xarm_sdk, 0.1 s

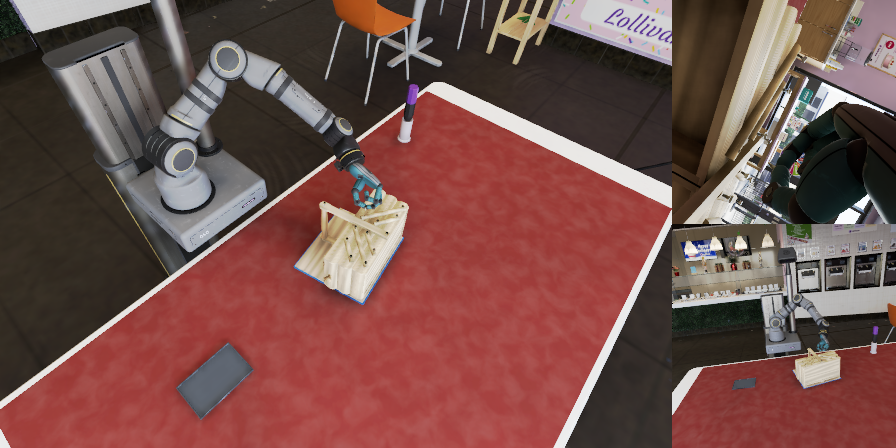R 492 249 185, 45 -77 -45, 87 50 0, 0, tips 15 35 89, 16 45 91, 5 36 58. Base. Camera 859 -283 946, -40 46 -79, 74 67 1
arm.set_servo_cartesian([492.2, 248.9, 184.9, -180.0, 63.4, 120.1])
arm.set_gripper_position(0)
arm.move_thumb(15.1, 34.6, 89.5)
arm.move_index(15.7, 45.4, 91.0)
arm.move_middle(5.3, 36.5, 58.1)
base.move(0.0, 0.0, 0.0)

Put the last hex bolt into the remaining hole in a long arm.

arm.set_servo_cartesian([492.0, 248.2, 186.4, -179.1, 67.5, 120.8])
arm.set_gripper_position(3)
arm.move_thumb(15.1, 36.0, 88.6)
arm.move_index(15.9, 44.3, 90.5)
arm.move_middle(5.2, 36.5, 58.3)
base.move(0.0, -0.1, 0.0)
